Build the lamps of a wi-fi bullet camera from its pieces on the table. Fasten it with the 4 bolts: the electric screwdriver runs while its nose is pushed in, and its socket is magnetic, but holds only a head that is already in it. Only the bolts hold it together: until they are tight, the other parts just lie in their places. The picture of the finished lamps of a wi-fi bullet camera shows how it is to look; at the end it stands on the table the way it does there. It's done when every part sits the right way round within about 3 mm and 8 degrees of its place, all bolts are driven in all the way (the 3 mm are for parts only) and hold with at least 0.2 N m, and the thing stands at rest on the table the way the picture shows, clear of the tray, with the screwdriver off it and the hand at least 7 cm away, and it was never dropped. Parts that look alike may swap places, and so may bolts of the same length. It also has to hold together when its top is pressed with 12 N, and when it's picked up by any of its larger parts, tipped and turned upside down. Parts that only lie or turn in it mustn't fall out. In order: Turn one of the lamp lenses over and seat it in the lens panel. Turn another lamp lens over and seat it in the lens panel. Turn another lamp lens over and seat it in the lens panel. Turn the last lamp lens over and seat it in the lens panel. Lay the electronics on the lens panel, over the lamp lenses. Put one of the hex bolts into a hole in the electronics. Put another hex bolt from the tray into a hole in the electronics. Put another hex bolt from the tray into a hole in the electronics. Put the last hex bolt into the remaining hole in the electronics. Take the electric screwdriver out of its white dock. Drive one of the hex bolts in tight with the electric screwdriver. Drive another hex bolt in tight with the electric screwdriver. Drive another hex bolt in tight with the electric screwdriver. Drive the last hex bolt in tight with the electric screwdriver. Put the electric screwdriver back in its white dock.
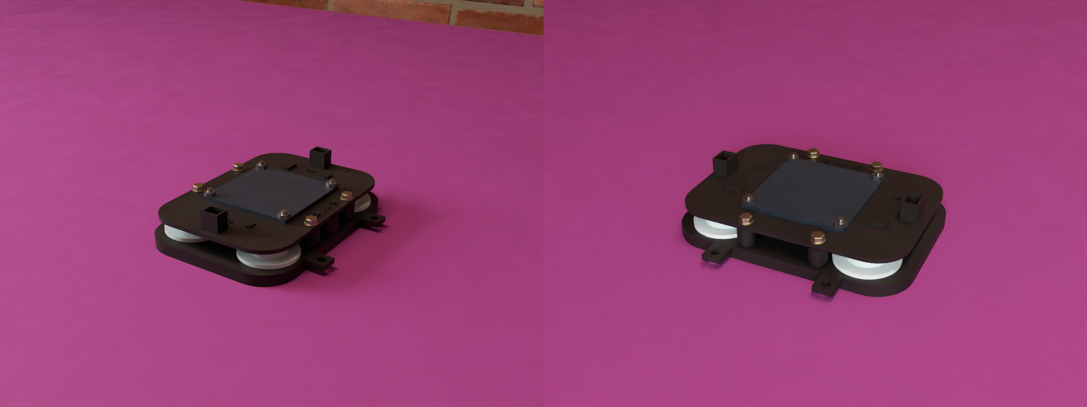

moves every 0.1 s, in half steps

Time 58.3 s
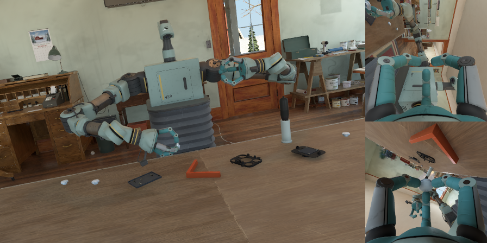C514 R484588522590541514485499599025t500479632i518510632m482510631e374554556 L535529559401500486507414450022t500519632i517490633m483491632e624550626

R641478522504500464500
R643480520506502465500
R642480519506502465500
R639480518504502466500
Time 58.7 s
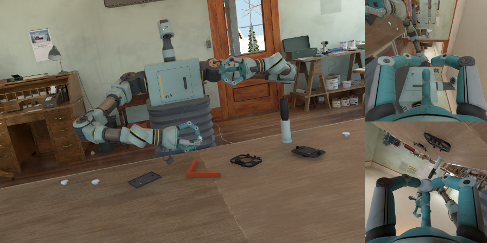C514 R506585524596523515485499599025t500479632i518510632m482510631e387563551 L535529559401500486507414450022t500519632i517490633m483491632e624550627

R634480515504502466500i496498497
R625480514505502468500
R613482511505502471500
R590486511503500478500
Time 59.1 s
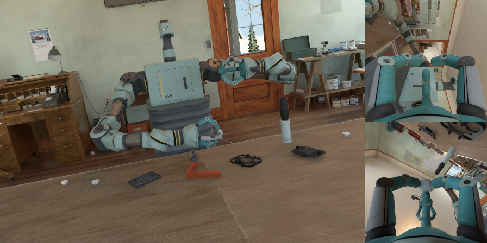C514 R526582526599506515485499599025t500479632i518510631m482510631e404575550 L535529559401500486507414450022t500519632i517490633m483491632e624550627

R566490509502500483500
R537492509
hold
R504496502500502497500i496498498
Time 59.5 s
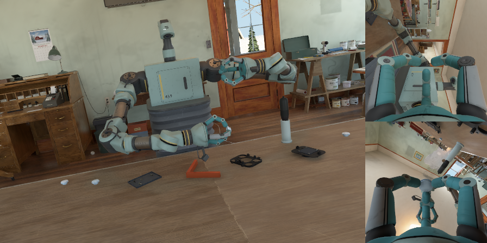C514 R533581527599501515485499599025t500479632i518510631m482510631e412580551 L535529559401500486507414450022t500519632i517490633m483491632e624550627

hold
hold
hold
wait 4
B500495500
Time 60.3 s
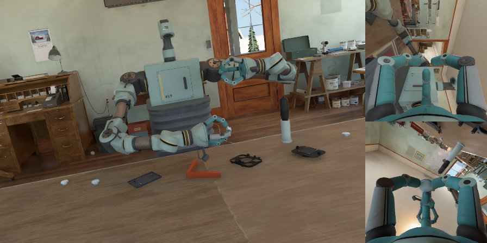C514 R533581527599500514486499599025t500479632i518510631m482510631e412580551 L535529559401500486507414450022t500519632i517490633m483491632e624550627

Rt500503498 B499483500
R494496502 B497468500
B496454500
B496444500
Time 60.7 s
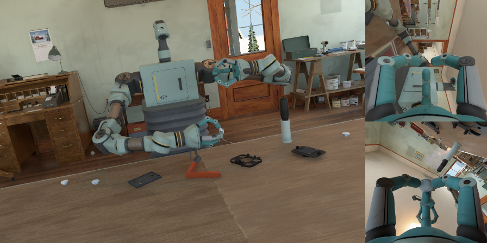C514 R522581526599501514486499599025t500479632i518510631m482510631e400580550 L525529558401500487507414450022t500519632i517490633m483491632e613550625

B496441500
B496445500
B496455500
B497470500
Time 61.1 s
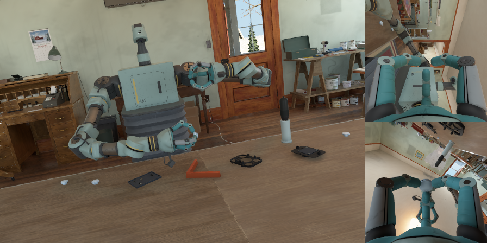C514 R499581524599500514486499599025t500479632i518510631m482510631e379580549 L500528556401501486506414450022t500519632i517490633m483491632e591550625

B499487500
hold
hold
hold
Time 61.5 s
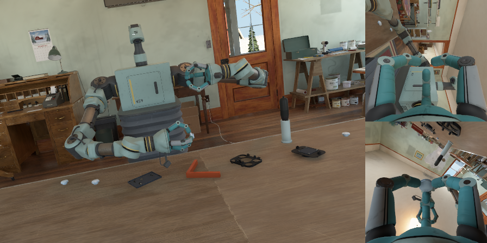C514 R497581524599501514486499599025t500479632i518510631m482510631e376580548 L499529556401500486507414450022t500519632i517490633m483491632e587550625

L491496505499500498500
hold
hold
hold
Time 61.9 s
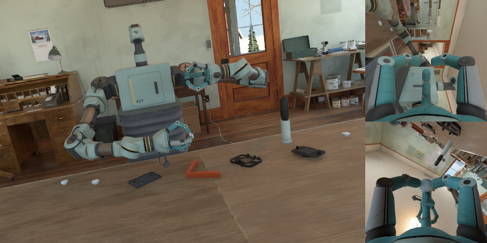C514 R496581524599500514486499599025t500479632i518510631m482510631e376580549 L498529557401501486506414450022t500519632i517490633m483491632e587550624

hold
hold
hold
hold
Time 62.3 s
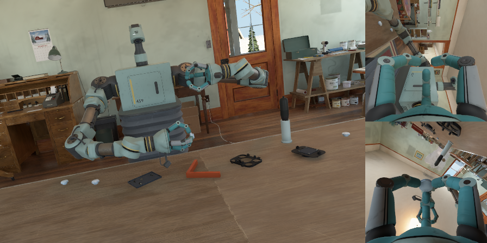C514 R497581524599500514486499599025t500479632i518510631m482510631e376580549 L499529557401501486506414450022t500519632i517490633m483491632e588550624

hold
hold
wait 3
Rm504499498
hold
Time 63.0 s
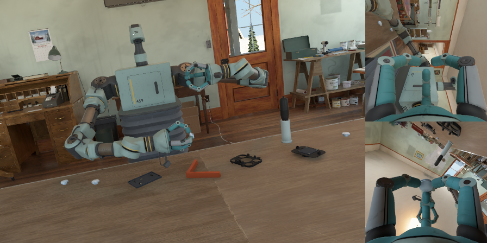C514 R497581524599500514486499599025t500479632i518510632m482510631e376580549 L499529557401501486506414450022t500519632i517490633m483491632e588550624

hold
Rm504498498
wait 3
L498500501
R497506500 L501512494
R496514498 L506528485
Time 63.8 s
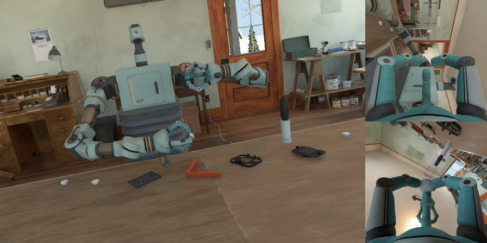C514 R496581524599500514486499599025t500479632i518511632m483511631e376580549 L499529556401501486506414450022t500519632i517490633m483491632e587550624

R496514498 L513550472
R497508500 L519570460
L522590450
L521602443
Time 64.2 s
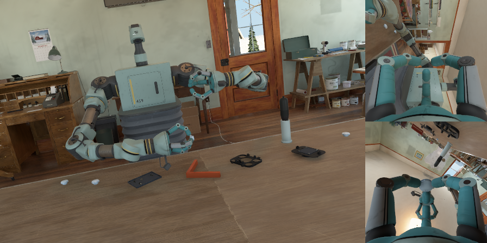C514 R496583524599500514486499599025t500479632i518511632m483511631e376581549 L502538551401500486507414450022t500519632i517490633m483491632e586555622

L522610440
L522612437
L525612437
L528610438
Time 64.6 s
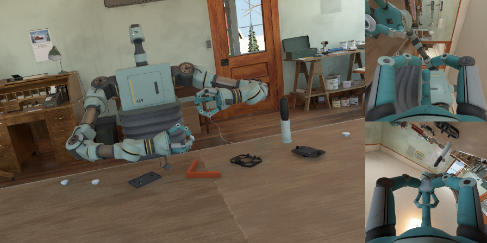C514 R496583524599500514486499599025t500479632i518511632m483511631e376581549 L505556541401500486507413450022t500519632i517490633m483491632e582564617

L527612441
L524610440
L517604444
Rm503498498 L508594448500500500500
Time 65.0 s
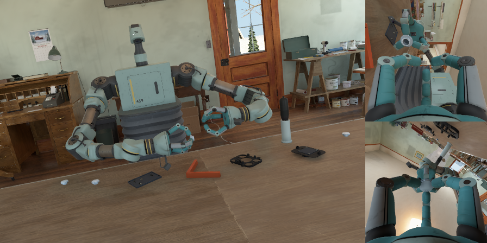C514 R496584524599500514486499599025t500479632i518511632m483511631e376581549 L510573531401500486507414450022t500519632i517490633m483491632e576572610

L487574457
L467550467
L453526479
L452510487
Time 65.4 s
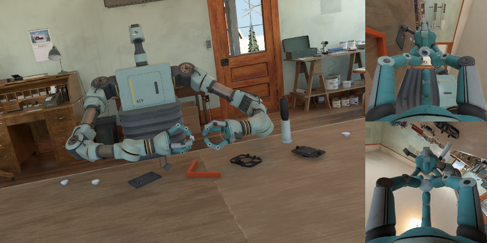C514 R496584524599500514486499599025t500479632i518511632m482511631e376581549 L508583526401500487507414450022t500519632i517490633m483491632e570577604

L465500494
L479498499
hold
hold
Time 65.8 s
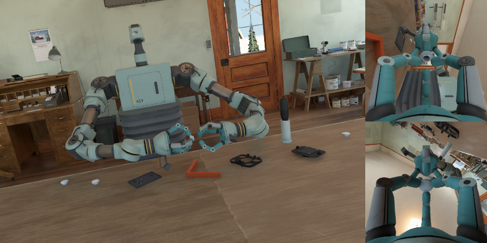C514 R496583524599500514486499599025t500479632i518511632m482511631e376581549 L503584524401500487507414450022t500519632i517490633m483491632e569578602

hold
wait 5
Ri495498497
hold
hold
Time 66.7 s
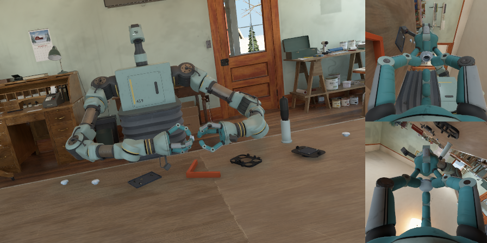C514 R496583524599500514486499599025t500480632i517511631m482510631e376581549 L503584524401500486507414450022t500519632i517490633m483491632e569578603

hold
hold
hold
Rm504498498
Ri496498498
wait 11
Ri496497498
Rm504499498
hold
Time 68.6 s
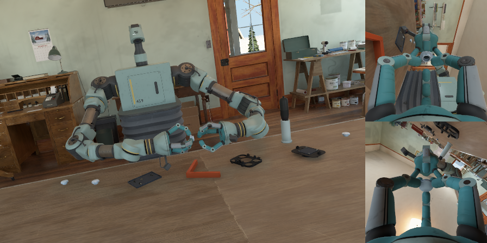C514 R496583524599500514486499599025t500479632i518511632m482511631e376581549 L503584524401500486507414450022t500519632i517490633m483491632e569578603

hold
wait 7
L496496501
L487496500
Ri495498497 L478494497
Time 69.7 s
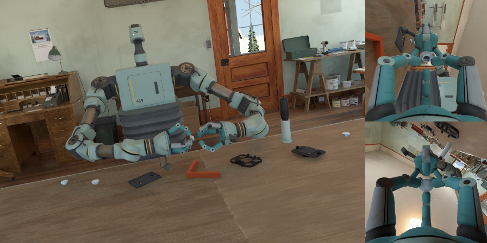C514 R496583524599500514486499599025t500480632i518511632m483511631e376581549 L502584524401500486507414450022t500519632i517490633m483491632e569578602

L473494498
L473496498
L474496500
L478496502
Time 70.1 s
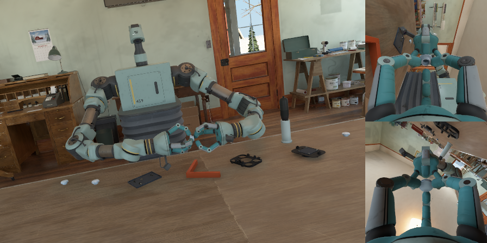C514 R496583524599500514486499599025t500480632i518511632m482511631e376581549 L499583524401500487507414450022t500519632i517490633m483491632e568579601

L484496502
hold
hold
hold
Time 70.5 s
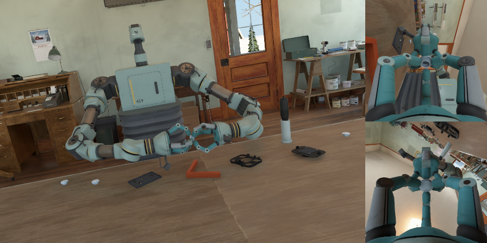C514 R496583524599500514486499599025t500480632i518511632m482511631e376581549 L497583524401500486507414450022t500519632i517490633m483491632e567579601

hold
L498498501
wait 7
Rm503498499
hold
hold
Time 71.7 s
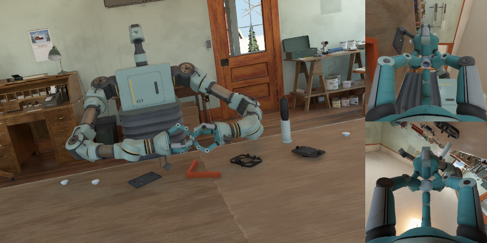C514 R496583524599500514486499599025t500480632i517511632m482511632e376581549 L497583524401500486507414450022t500519632i517490633m483491632e567579601

Ri496497497m504498498
hold
hold
L496496501
L494496499
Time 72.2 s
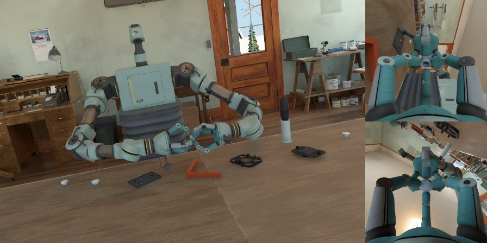C514 R496583524599500514486499599025t500480632i517511631m482510632e376581549 L497583524401500486507414450022t500519632i517490633m483491632e567579601

L492498499
L492498499
L493498501500498500500
hold
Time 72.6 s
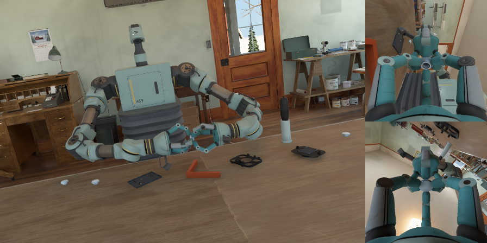C514 R496583524599500514486499599025t500480632i517511631m482510632e376581549 L496584523401500486507414450022t500519632i517490633m483491632e567580601

hold
hold
hold
Lt500496500i497502500m503502500
Lt500495500i496503500m504502500
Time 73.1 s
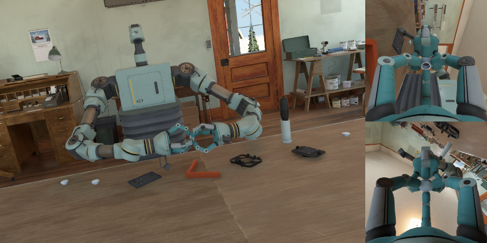C514 R496583524599500514486499599025t500480632i517511631m482510632e376581549 L496584523401500486507414450022t500519632i517490633m483491632e567580601

hold
L494496502t500500499i499501499m501500499
L491496502t500500499i498501498m501501498
hold
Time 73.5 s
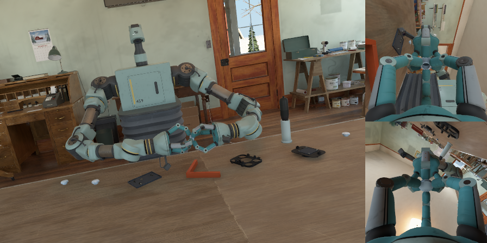C514 R496583524599500514486499599025t500480632i517511631m482511632e376581549 L496583523401500486507414450017t500516632i514492632m485492632e567580601

Li499500499
R500498503 Lm501500500
hold
Rm505498498
Ri496497498
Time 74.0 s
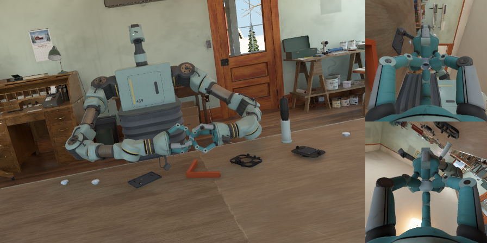C514 R496584524599500514486499599025t500480632i518511631m482511632e376581549 L496583523401500486507414450017t500516632i515492632m485491632e567580601

hold
Lm501501500
hold
hold
hold
hold
hold
Rm505498497
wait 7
Rt500502499i497498498m504499498
Rt500501499i499499499m501499499
Rt500499500i501500500m499500500
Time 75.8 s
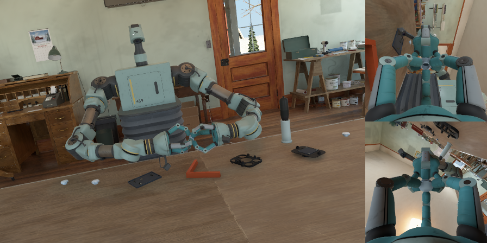C514 R496584524599500514486499599025t500479632i518511631m482511631e376581549 L496583523401500486507414450017t500516632i515492632m485492632e567580601

Rt500498500i502501500m498501500
Rt500496500i503502500m497502500
Rt500495500i504503500m496503500
Rt500493501i506503501m493504501 Lm501501499
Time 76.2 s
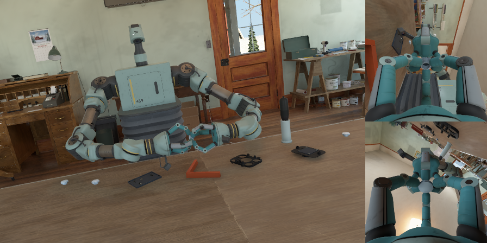C514 R496584524599500514486499599032t500476632i520512631m480512631e376581549 L495583523401500486507414450017t500516632i515491632m485492632e567580601

Ri505503501 L498498501
Rt500496501i504502501m496502501
hold
R496496501
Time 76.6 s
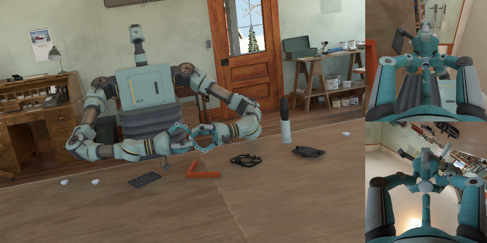C514 R496584524599500514486499599044t500470633i525515632m474515632e376581549 L495584523401500486507414450017t500516632i515491632m485492632e567580601

R480496498498500501500 L514496505503500498500
R459496496 L532496508505500493500
R428498495498500507500 L557494511510500487500
R402502501497500510500 L573492512515498480500
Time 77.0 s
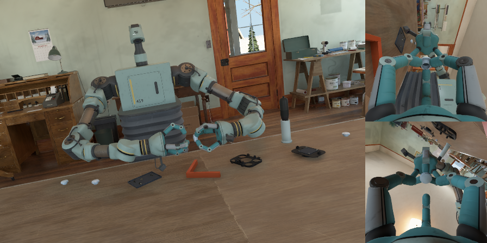C514 R490584523599502514486500599044t500470633i526515632m474515632e372581550 L501584524401504486504415448017t500516632i515491632m485492632e569578602

R377506505496500524500 L579488510525494470500
R362510512494498538500 L576488506535490460500
R353510516493498546500 L575486505541486452500
R349510521494498551500 L575486505543486448500
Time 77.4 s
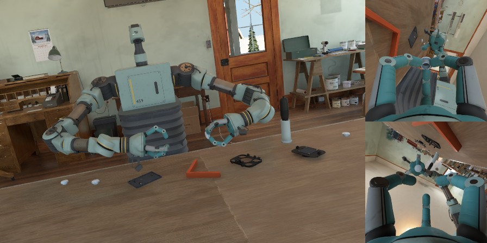C514 R470586525597521514486500599044t500470633i526515632m474515632e354570550 L513583525405526484491426433017t500516632i515491632m485492632e576567604

R350512523494500551500 L578488502545484447500
R352512525493500549500 L579492504545484444500i499501500
R355512522493500549500 L578500505545482444500
R354512521493500549500 L576508506542480444500
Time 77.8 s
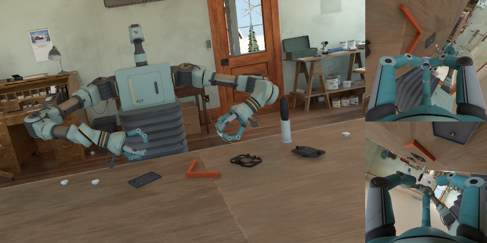C514 R447589528588546512486500599044t500470633i526515632m474515632e336552555 L525583525418556486479449417017t500516632i515492632m485492632e580554604

R355514519493498549500 L572516507538474445500
R355516519493498549500 L568522505532470444500
R358516522493498549500 L565528505528466442500
R359516524495500549500 L564534504527464443500
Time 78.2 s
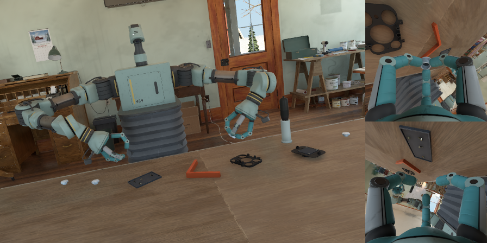C514 R424592531574567510486500599044t500470633i526515632m474515632e325540563 L537588526441580487481471406017t500516632i515492632m485492632e582546603

R362518524494500551500 L564540504526464442500
R363518523494500551500 L561544503526464442500
R362518524493498549500e461460551 L557546501526464442500
R360516523493498549500 L550546502526464442500
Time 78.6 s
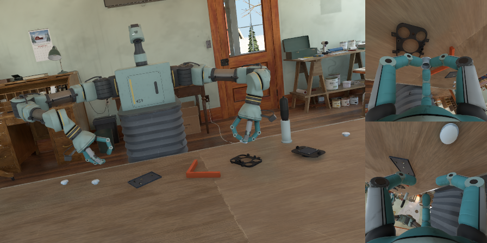C514 R402596535554584508486500599044t500470633i526515632m474515632e317533572 L547595526470595491494488401017t500516632i515492632m485492632e581542601

R360516523493498549500 L544542501525464445500
R362516522494500551500 L538542503523468449500
R361518520494500551500 L535546503516476462500
R361516520494500551500 L534552504509486475500
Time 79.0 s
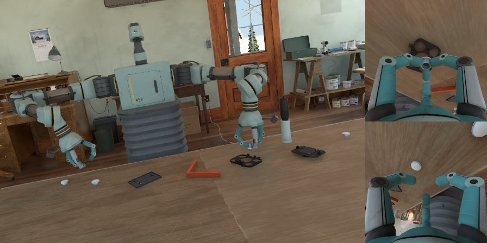C514 R380599538531595504487500599044t500470633i526515632m474515632e312529580 L554603526496600499509499400017t500516632i515492632m485492632e578540594

R368518519494500551500 L526554505503492488500
R380518518494498551500 L514550505502496493500
R397524517495498542500 L504534502
R414528514495498532500
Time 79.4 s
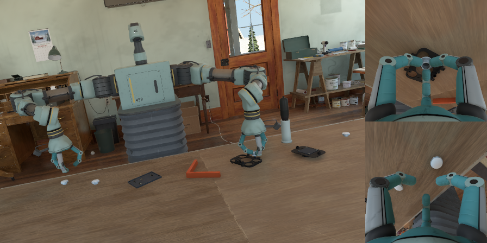C514 R361603540506600502486499599044t500470633i526515632m474515632e308529587 L556610527500600501511501401017t500516632i515492632m485492632e577543594

R439538510498500520500
R462542507 L500500503
R481534505
R492520503
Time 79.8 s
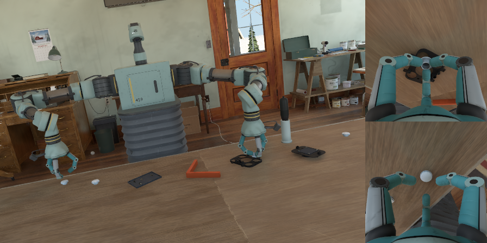C514 R354609541500600501486499599044t500470633i526515632m474515632e307531589 L556611526500600501511501401017t500516632i515492632m485492632e577543593

R498508501 L501498502
Lm500501500
hold
hold
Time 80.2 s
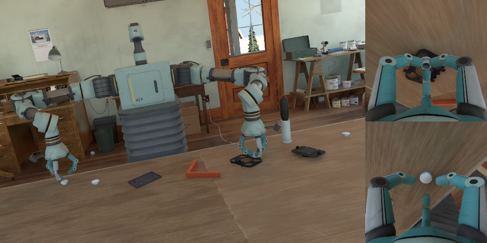C514 R354610541500600501487499599044t500470633i526515632m474515632e307531589 L556611526500600501511501401017t500516632i515492632m485492632e577543593

Lt500499499i498501499m502501499
hold
hold
Lt500499500
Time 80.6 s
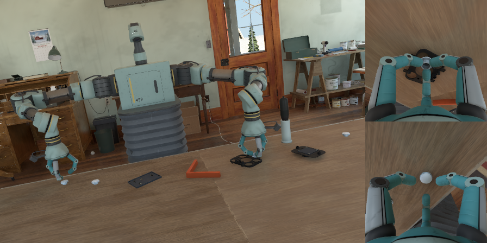C514 R354610541500600501486499599044t500470633i526515632m474515632e307531589 L556611526500600501511501401017t500516632i514492632m485492632e577543593

hold
hold
hold
hold
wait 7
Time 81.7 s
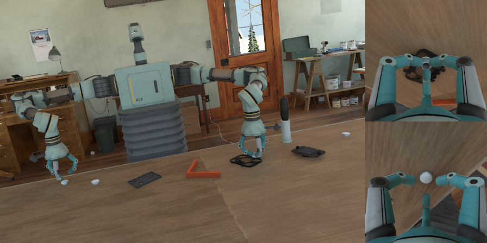C514 R354610541500600501486499599044t500470633i526515632m474515632e307531589 L556611526500600501511501401017t500516632i514492632m485492632e577543593

Lm502500499
hold
hold
Lm501501500
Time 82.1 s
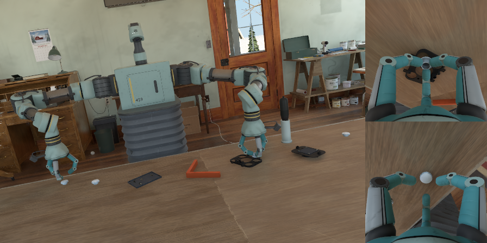C514 R354610541500600501486499599044t500470633i526515632m474515632e307531589 L556611526500600501511501401017t500516632i514492632m485492632e577543593

hold
L500500503
L502510509
L504522515
